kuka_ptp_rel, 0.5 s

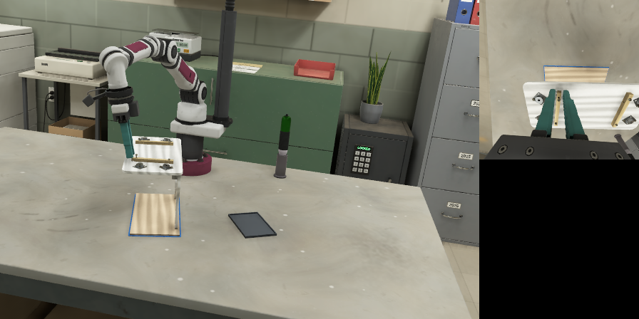R joints 7 51 45 -24 107 -146, 516 -25 215, -6 18 -98, -97 -24 1, 15. Camera 1778 473 669, -94 -15 -32, -19 98 9

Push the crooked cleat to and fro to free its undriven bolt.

PTP_REL {A1 0.09, A2 0.01, A3 1.74, A4 1.14, A5 -2.37, A6 0.74}
